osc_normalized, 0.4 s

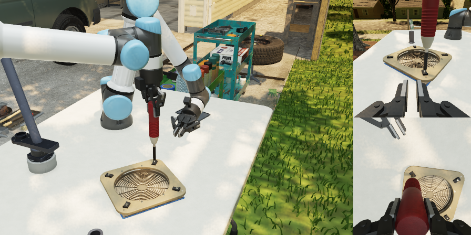R 392 149 251, 2 4 -100, 85 -53 0, 35. L 431 289 99, 0 -98 -19, -100 0 0, 12. Camera 871 -792 732, -35 83 -44, 92 39 1

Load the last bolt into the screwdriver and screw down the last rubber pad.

[-0.002, -0.003, -0.020, 0.000, 0.000, 0.000, 0.40, 0.000, 0.000, 0.000, 0.000, 0.000, 0.000, 0.72]
